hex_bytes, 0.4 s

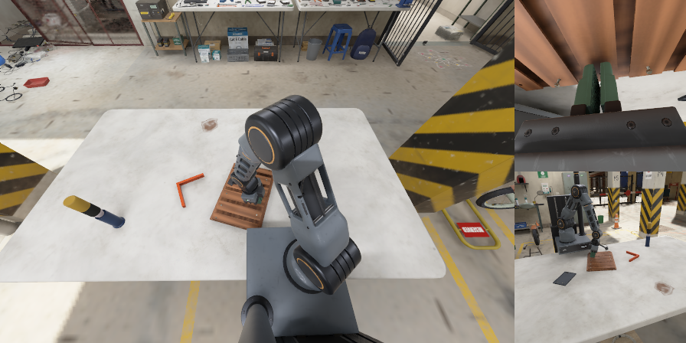R -1 690 309, 25 97 -7, 26 0 96, 6. Base. Camera 733, 0 83 55, 100 0 0

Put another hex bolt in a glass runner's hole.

8107F7823800800800FFC800800800
